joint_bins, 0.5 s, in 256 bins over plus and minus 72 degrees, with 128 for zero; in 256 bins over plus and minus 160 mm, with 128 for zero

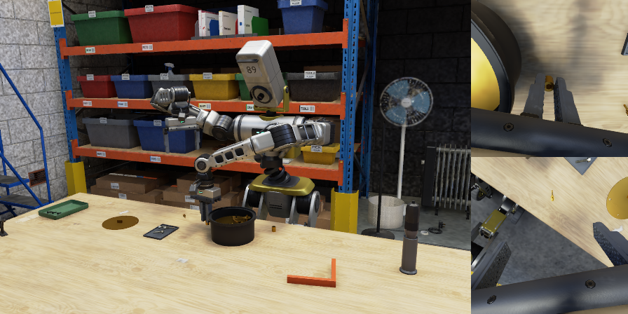R joints 148 62 -121 120 -58 97 3, 329 -260 282, -1 0 -100, 76 -65 -1, 110. L joints 97 -11 -113 70 -74 69 65, 418 -116 46, 1 -1 -100, -22 -98 0, 14. Torso joints 326. Base. Camera 1634 596 602, -88 -42 -23, -43 90 -3

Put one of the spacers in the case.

128 128 128 128 128 128 128 255 143 135 138 136 137 140 137 0 128 128 128 128
